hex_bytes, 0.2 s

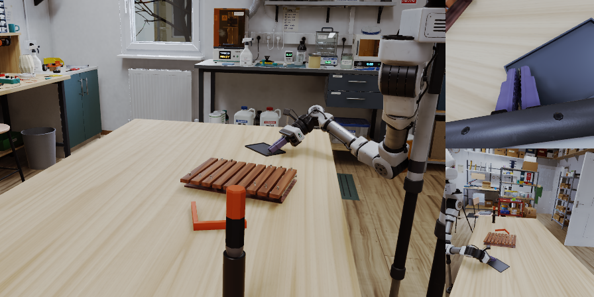R 199 475 1555, -79 55 -27, -25 11 96, 6. Base. Camera 494, 0 29 96, 100 -1 0

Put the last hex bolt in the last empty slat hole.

8917DF7D88087CF7E4FFC800800800
